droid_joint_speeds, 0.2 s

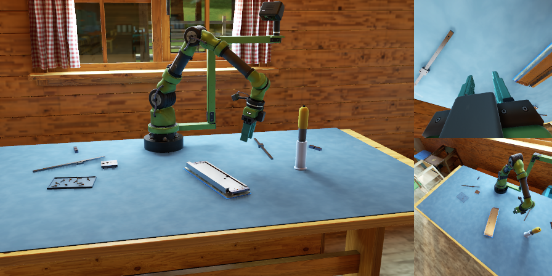R joints -44 29 7 98 -26 79 -23, 252 295 100, -14 -18 -97, 80 -59 0, 43. Camera 1844 -194 570, -94 20 -28, 20 98 0

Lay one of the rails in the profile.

[-0.43, 0.19, 0.21, -0.20, -0.22, 0.28, -0.04, 0.54]
